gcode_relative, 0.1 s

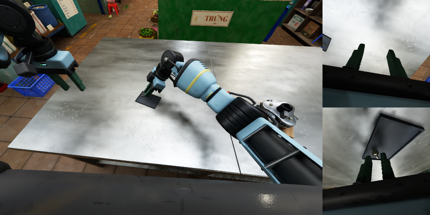R 603 96 29, -10 57 -82, -99 -17 0, 20. L 489 333 171, 1 0 -100, -1 100 0, 49. Base. Camera 211 3 458, 58 3 -82, 5 -100 0

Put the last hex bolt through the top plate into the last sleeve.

T1 G91 G1 X0.3 Y0.6 Z-2.9 A0.0 B0.0 C0.0 S15.7
